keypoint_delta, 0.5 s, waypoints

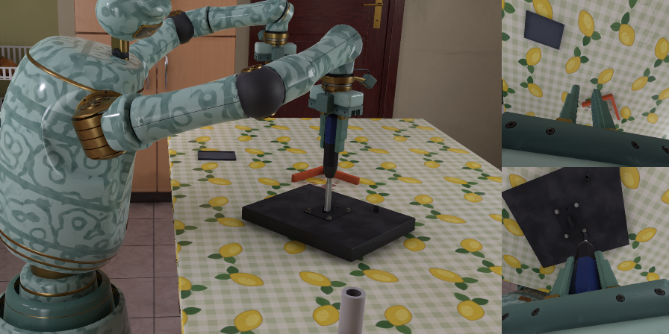R 191 404 1424, 0 100 0, 68 0 -73, 31. L 80 386 1948, 0 100 0, 98 0 18, 20. Base. Camera 617, 1 31 95, 100 -4 0

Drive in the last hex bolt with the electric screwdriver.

R506505506506501492493501506 L500500500
